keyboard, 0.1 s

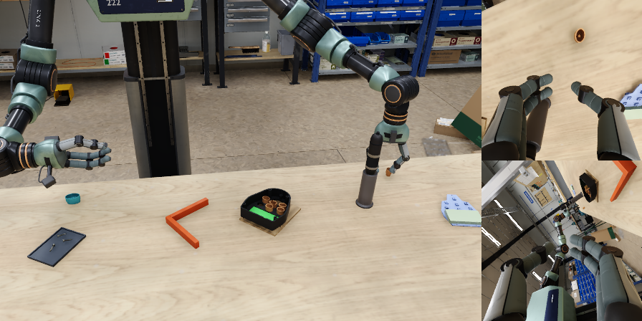R -327 503 865, 99 0 14, -7 87 49, 24, tips 0 -21 146, 12 20 146, -12 20 147. L 415 648 1025, 1 100 0, 98 0 -22, 28, tips 0 23 146, 12 -22 146, -12 -22 147. Base. Camera 720, 0 52 85, 100 0 0

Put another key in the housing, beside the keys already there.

R> a1 f1 s1 L> a1 s1 B -6 6 0.0
